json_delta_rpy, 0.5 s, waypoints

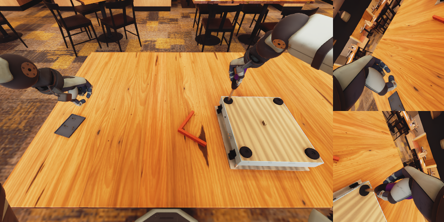R 597 -271 190, -4 -16 -99, 96 25 -8, 23, tips 14 16 104, 16 50 106, 4 53 105, -11 43 101. L 470 269 204, 0 0 -100, -97 26 0, 4, tips 14 -28 90, 15 -51 92, 5 -36 62, -8 -34 56. Base. Head 0 50. Camera 128 1 557, 64 0 -77, 0 -100 0

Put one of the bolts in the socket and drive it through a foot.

{"right": {"position": {"x": -1.1, "y": -2.7, "z": -12.4}, "rotation": {"roll": 0.0, "pitch": 0.7, "yaw": -0.1}, "grip": 0.10, "thumb": {"thumb_x": 3.2, "thumb_y": 40.9, "thumb_z": -17.1}, "index": {"index_x": 0.6, "index_y": -22.9, "index_z": -11.0}, "middle": {"middle_x": 0.0, "middle_y": -14.0, "middle_z": -6.2}, "ring": {"ring_x": 0.7, "ring_y": -3.0, "ring_z": -1.4}}, "left": {"position": {"x": 0.9, "y": -0.5, "z": -0.2}, "rotation": {"roll": 0.1, "pitch": 0.1, "yaw": 0.0}, "grip": 0.05, "thumb": {"thumb_x": 0.0, "thumb_y": 0.2, "thumb_z": 0.0}, "index": {"index_x": 0.0, "index_y": -0.6, "index_z": -0.1}, "middle": {"middle_x": 0.0, "middle_y": -0.1, "middle_z": -0.6}, "ring": {"ring_x": 0.0, "ring_y": 0.0, "ring_z": 0.1}}, "base": {"forward": -0.1, "left": 0.1, "turn_left": 0.0}}
